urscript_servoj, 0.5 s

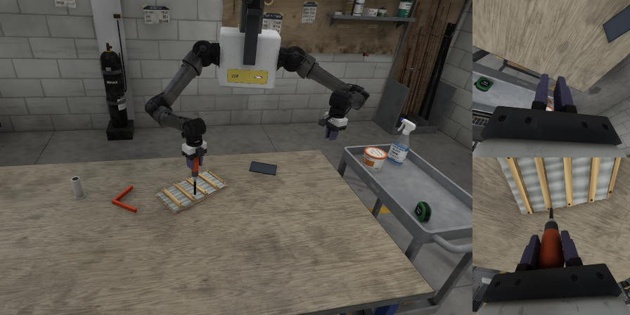R joints 45 35 -49 94 54 -101 -1, 540 -235 217, 1 0 -100, -67 74 -1, 35. L joints 41 61 -36 115 73 -106 158, 447 370 334, 0 0 -100, -88 -47 0, 14. Torso joints 462. Base. Camera 1647 -128 969, -84 5 -54, 2 100 6
servoj([0.7771, 0.6136, -0.8528, 1.6353, 0.9423, -1.7555, -0.0098]) # right
rq_move(161) # right
servoj([0.7151, 1.0641, -0.6366, 2.0011, 1.2807, -1.8543, 2.7662]) # left
rq_move(217) # left
set_torso([0.462])
set_base([0.000, 0.000, 0.0000])

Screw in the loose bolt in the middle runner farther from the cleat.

servoj([0.7842, 0.6134, -0.8503, 1.6139, 0.9489, -1.7517, -0.0270]) # right
rq_move(255) # right
servoj([0.7157, 1.0631, -0.6370, 2.0003, 1.2800, -1.8542, 2.7660]) # left
